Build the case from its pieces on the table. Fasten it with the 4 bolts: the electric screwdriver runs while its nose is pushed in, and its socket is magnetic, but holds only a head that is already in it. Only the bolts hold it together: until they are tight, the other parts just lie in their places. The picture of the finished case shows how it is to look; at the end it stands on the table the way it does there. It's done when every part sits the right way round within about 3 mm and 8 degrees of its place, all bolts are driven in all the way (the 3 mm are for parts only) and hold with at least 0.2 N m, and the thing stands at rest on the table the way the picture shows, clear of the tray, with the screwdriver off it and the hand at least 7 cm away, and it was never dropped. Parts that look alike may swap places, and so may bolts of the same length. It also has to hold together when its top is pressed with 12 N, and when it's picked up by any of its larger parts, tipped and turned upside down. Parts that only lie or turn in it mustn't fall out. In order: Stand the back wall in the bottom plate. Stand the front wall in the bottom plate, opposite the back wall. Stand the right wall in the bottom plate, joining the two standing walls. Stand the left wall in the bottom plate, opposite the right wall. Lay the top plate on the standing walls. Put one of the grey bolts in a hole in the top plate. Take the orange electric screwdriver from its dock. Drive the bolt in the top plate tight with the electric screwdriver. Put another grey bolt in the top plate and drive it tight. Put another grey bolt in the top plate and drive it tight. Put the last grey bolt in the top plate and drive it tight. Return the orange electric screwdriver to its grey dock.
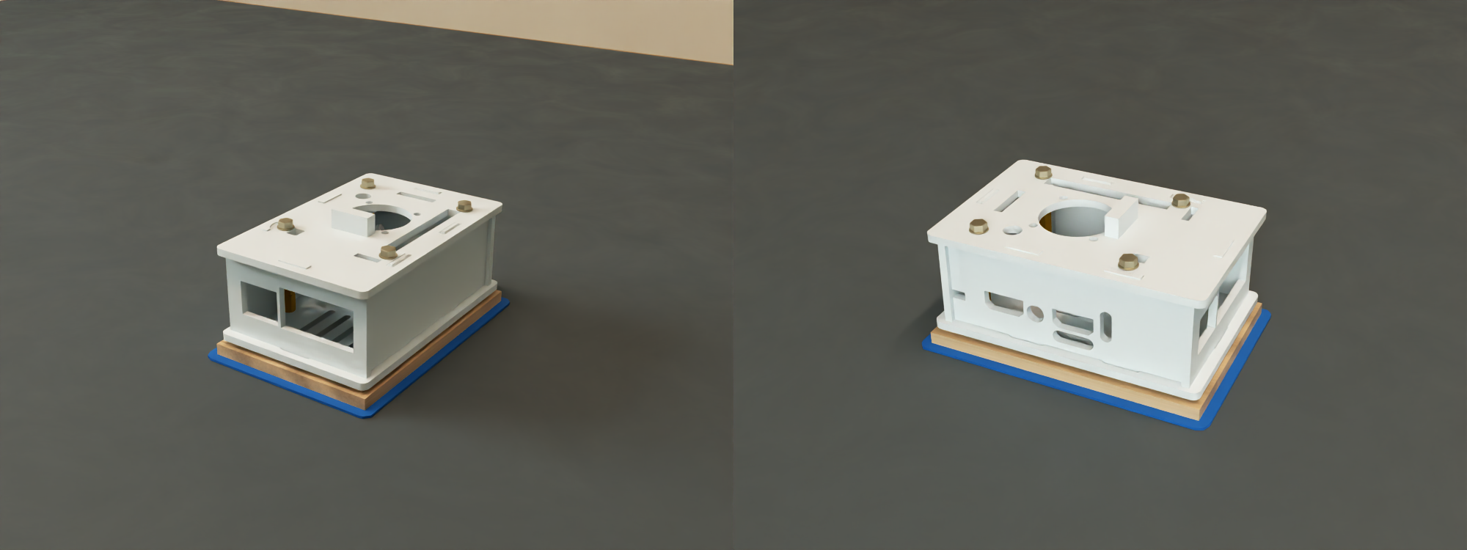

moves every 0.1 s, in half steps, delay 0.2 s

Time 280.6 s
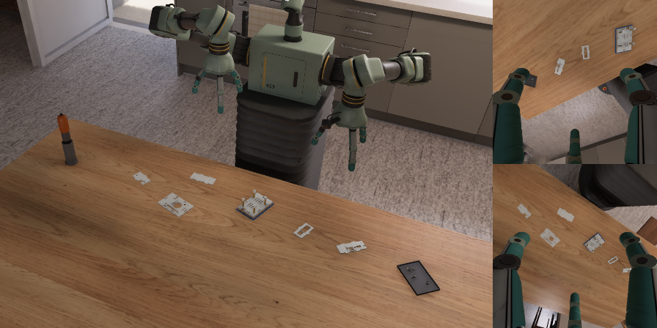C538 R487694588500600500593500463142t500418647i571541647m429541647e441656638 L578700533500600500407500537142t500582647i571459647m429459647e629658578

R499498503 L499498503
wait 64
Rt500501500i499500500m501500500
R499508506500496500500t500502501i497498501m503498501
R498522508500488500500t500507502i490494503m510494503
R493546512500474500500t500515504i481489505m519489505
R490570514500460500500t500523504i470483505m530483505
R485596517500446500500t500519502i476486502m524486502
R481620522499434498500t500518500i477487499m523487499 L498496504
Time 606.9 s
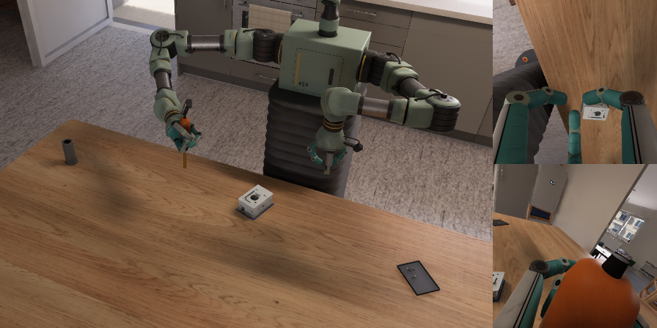C538 R467723559542499409410508458000t500500636i486485581m501499586e434692676 L573735556500600500492500400026t500521632i518489632m482489632e642674543

Ri532516438m486516435
Ri535518440m487516434
Ri533517440m486516435
Ri532516438m487516434
Ri535518440m486516435
Ri533517440m487516434
Ri532516438m486516435
Ri535518440m487515434
Ri533517440m486516435
Ri532516438m487515434
Ri535518440m486516435
Ri533517440m487515434
Ri532516438m486516435
Ri535518440m487515434
Ri533517440m486516435
Ri532516438m487515434
Ri535518440m486516435
Ri533517440m487515434
Ri532516438m486516435
Ri535518440m487515434
Ri533517440m486516435
Ri532516438m487515434
Ri535518440m486516435
Ri533517440m487515434
Ri532516438m486516435
R509498499i535518440m487515434 L497498502
R519500496i533517440m486516435 L483498507
R536504492501498502500i532516438m487515434 L461500510
R553508488i535518440m486516435 L440502515499504503500
R563512486501496502500i533517440m487515434 L425512518500518510500
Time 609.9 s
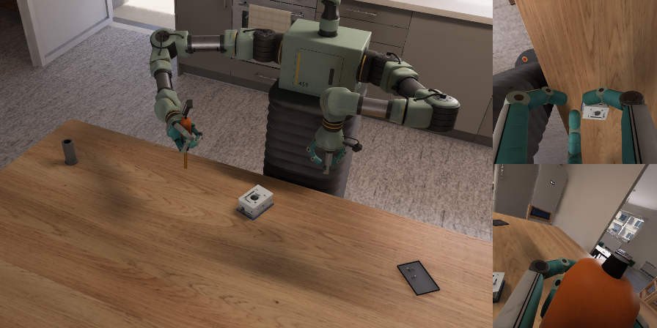C538 R469723559543499410410508457000t500500636i486485581m501499586e434693675 L571735556500600500492500400026t500521632i518489632m482489632e640674543

R568514483i532516438m486516435 L420532518499540523500
R572516482502496499500i535518440m487515434 L424552516495562535500
R573514479502496499500i533517440m486516435 L431570516490578546500
R576514480i532516438m487515434 L435578515483586553500
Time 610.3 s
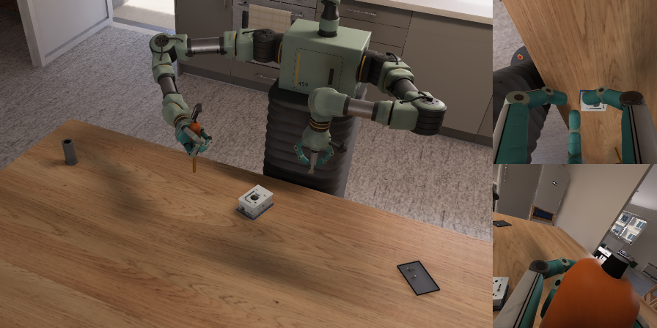C538 R478726556544499410411508456000t500500636i486485581m501499586e434696670 L558739558492600500477498403026t500521632i518489632m482489632e632678541

R573514479501496502500i535518441m486516435 L438584516477590555500
R574516481501496502500i533517440m487515434e509526446 L438586516471590556500
R571516480501496502500i532516438m486516435 L438588516464590556500
R571514480501496502500i535518441m487515434 L438586516459586557500
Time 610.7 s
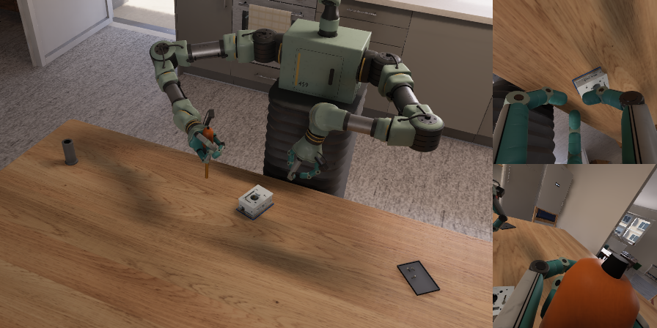C538 R489729553546499411412508454000t500500636i486485581m501499586e435700664 L548751560466594501439479424026t500521632i518489632m482489632e635692541

R573514479501496502500i533517440m486516435 L442584515454578556500
R573514479501496502500i532516438m487515434 L451576514456566549500
R573514479501496502500i535518441m486516435 L466566511464548536500e515570519
R571512480i533517440m487515434 L480552509477530523500
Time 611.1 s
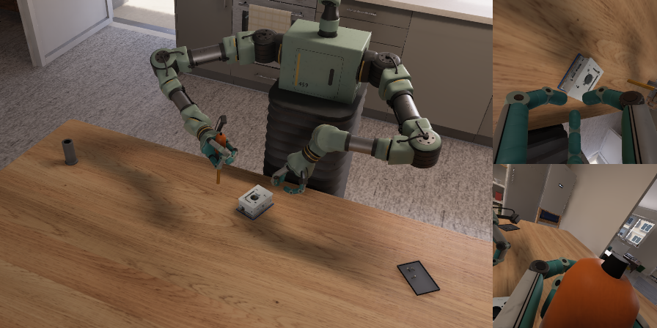C538 R500731549548499412413508452000t500500636i486485581m501499586e436704656 L537764562441581502425447461026t500521632i518489632m482489632e639708544

R572514482503496501500i532516438m486516435 L490536507487516513500
R570514481i535518441m487515434 L496524505
R562514484502496499500i533517440m486516435
R551510487i532516438m487515434
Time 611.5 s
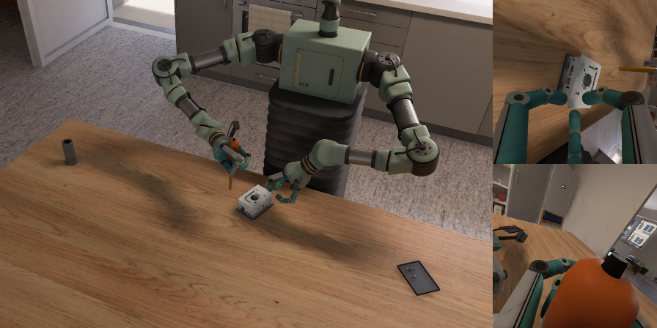C538 R510734546550499413414508450000t500500636i486485581m501499586e439707647 L534771563434575502427436477026t500521632i518489632m482489632e641714546

R538506491501498502500i535518441m486516435
R524502496i533517440m487515434
Ri532516438m486516435
R508498502i535518441m487515434
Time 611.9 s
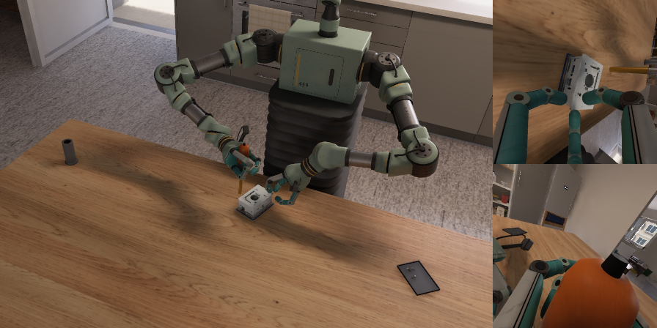C538 R517735544551499414414508449000t500500636i486485581m501499586e441709642 L534772563433575502427435478026t500521632i518489632m482489632e641715546

Ri533517440m486516435
Ri532516438m487515434
Ri535518441m486516435
Ri533517440m487515434
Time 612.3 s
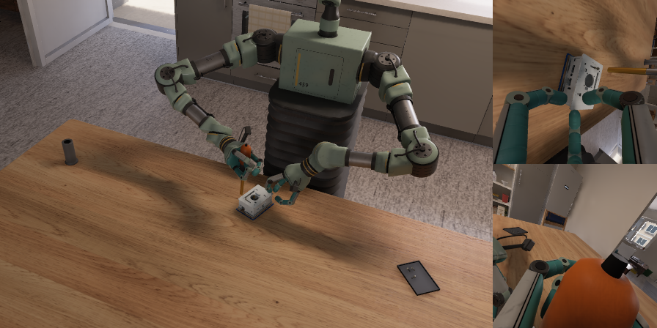C538 R518736544551499414414508449000t500500636i486485581m501499586e441709641 L534772563433575502427435478026t500521632i518489632m482489632e641715546

Ri532516438m486516435
R501496502i535518441m487515434
Ri533517440m486516435
R501496502500500500500i532516438m487515434
R503504501501500497500i535518441m486516435
R504514499502498496500i533517440m487515434
R504518499504498495500i532516438m486516435
R502518499i535518441m487515434
R503512501i533517440m486516435
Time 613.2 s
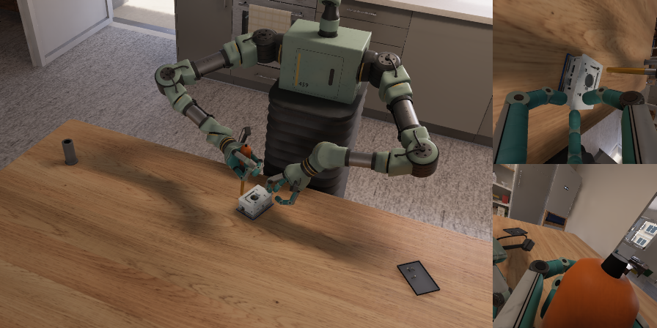C538 R518737544551498414415509449000t500500636i486485581m501499586e442711641 L534772563433575502427435478026t500521632i518489632m482489632e641715546

R501508502i532516438m487515434
R503506501500500500500i535518441m486516435
R501502502i533517440m487515434
Ri532516438m486516435
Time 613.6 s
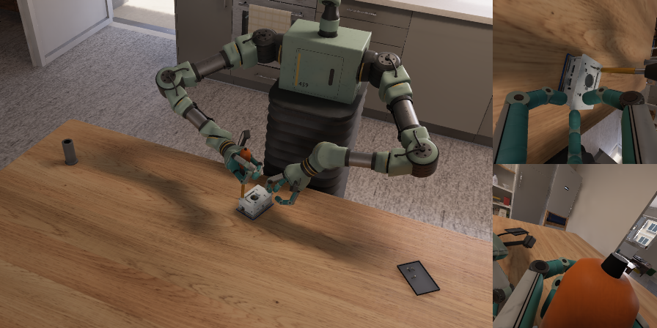C538 R518739544552498414415511448000t500500636i486485581m501499586e442713641 L534772563433575502427435478026t500521632i518489632m482489632e641715546

Ri535518441m487515434
Ri533517440m486516435
Ri532516438m487515434
Ri535518441m486516435
Ri533517440m487515434
Ri532516438m486516435
Ri535518441m487515434
R504498502i533517440m486516435
Ri532516438m487515434
Ri535518441m486516435
Ri533517440m487515434
Ri532516438m486516435
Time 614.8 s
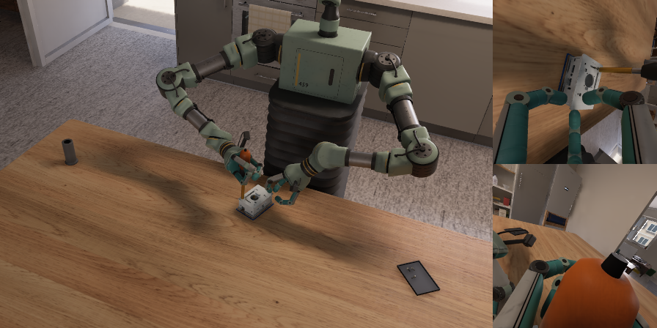C538 R518740544552498414415511448000t500500636i486485581m501499586e442714641 L534772563433575502427435478026t500521632i518489632m482489632e641715546

Ri535518441m487515434
Ri533517440m486516435
Ri532516438m487515434
Ri535518441m486516435
Ri533517440m487515434
Ri532516438m486516435
Ri535518441m487515434
Ri533517440m486516435
Ri532516438m487515434
Ri535518441m486516435
Ri533517440m487515434
Ri532516438m486516435
Ri535518441m487515434
Ri533517440m486516435
Ri532516438m487515434
Ri535518441m486516435
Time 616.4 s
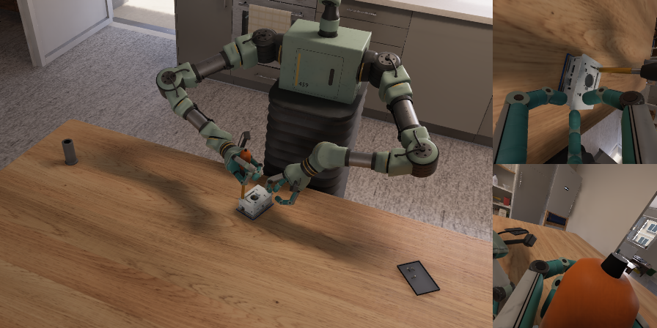C538 R518740544552498414415511448000t500500636i486485581m501499586e443714641 L534772563433575502427435478026t500521632i518489632m482489632e641715546

Ri533517440m487515434
Ri532516438m486516435
Ri535518441m487515434
Ri533517440m486516435
Ri532516438m487515434
Ri535518441m486516435
Ri533517440m487515434
Ri532516438m486516435
Ri535518441m487515434
Ri533517440m486516435
Ri532516438m487515434
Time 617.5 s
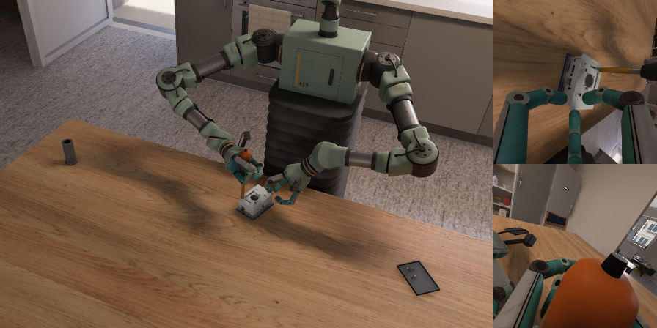C538 R518740544552498414415511448000t500500636i486485581m501499586e443714641 L534772563433575502427435478026t500521632i518489632m482489632e641715546

Ri535518441m486516435
Ri533517440m487515434
Ri532516438m486516435
R501494502i535518441m487515434
R501490502i533517440m486516435
R503488501i532516438m487515434
R506488498i535518441m486515435
R508492497i533517440m487515434
R511494498i532516438m486515435
R511496498i535518441m487515434
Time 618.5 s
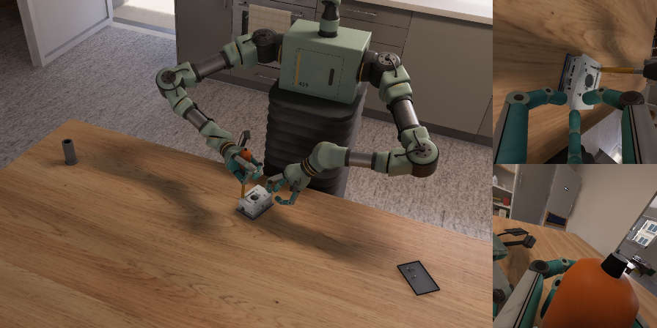C538 R518739543552498414415511448000t500500636i486485581m501499586e442713641 L534772563433575502427435478026t500521632i518489632m482489632e641715546

R511496498i533517440m486515435
R511498498i532516438m487515434
R509498496i535518441m486515435
R509498496i533517440m487515434
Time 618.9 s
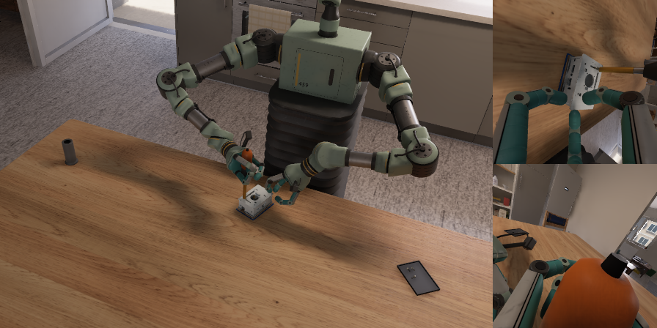C538 R520739543552498415415511448000t500500636i486485581m501499586e443713639 L534772563433575502427435478026t500521632i518489632m482489632e641715546

R509496496i532516438m486515435
R509496496i535518441m487515434
R509496496i533517440m486515435
R508494497i532516438m487515434
